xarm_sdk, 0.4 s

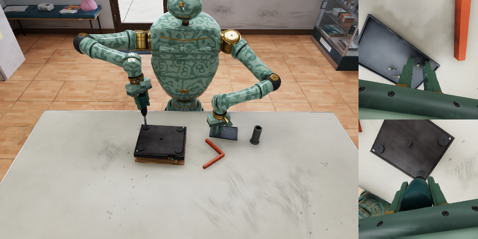R 466 -189 220, 18 17 -97, 68 -74 0, 37. L 437 180 17, 0 0 -100, 27 -96 0, 20. Base. Camera 1397 13 991, -73 -3 -68, -3 100 0
right.set_servo_cartesian([465.8, -188.8, 220.2, 180.0, -14.4, 42.6])
right.set_gripper_position(288)
left.set_servo_cartesian([436.7, 180.4, 16.8, -179.8, 0.0, 15.4])
left.set_gripper_position(155)
base.move(0.0, 0.0, 0.0)

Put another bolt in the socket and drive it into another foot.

right.set_servo_cartesian([466.2, -188.9, 214.7, 180.1, -14.4, 42.6])
right.set_gripper_position(212)
left.set_servo_cartesian([437.2, 180.2, 16.5, -179.7, 0.1, 15.4])
left.set_gripper_position(116)
base.move(0.0, -0.1, 0.0)
